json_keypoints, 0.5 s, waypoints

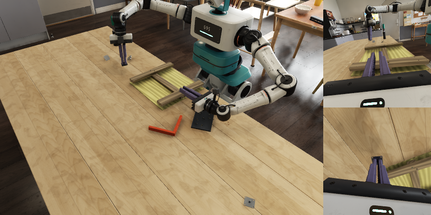R 538 -292 90, 11 21 -97, -83 56 3, 6. L 437 148 90, 7 -100 -4, -100 -7 0, 13. Base. Camera 1138 889 839, -46 -61 -65, -80 60 -1
{"right": {"points": [524.7, -316.7, 206.1, 548.6, -298.7, 89.2, 527.2, -284.4, 89.9]}, "left": {"points": [429.0, 268.1, 94.2, 420.8, 147.4, 90.0, 453.6, 149.6, 90.0]}, "base": [0.0, 0.0, 0.000]}

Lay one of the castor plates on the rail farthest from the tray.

{"right": {"points": [529.0, -241.6, 196.4, 547.6, -208.3, 82.2, 528.3, -203.1, 82.3]}, "left": {"points": [429.1, 268.4, 94.0, 420.9, 147.6, 89.8, 453.6, 149.9, 89.8]}, "base": [0.1, 0.0, 0.000]}
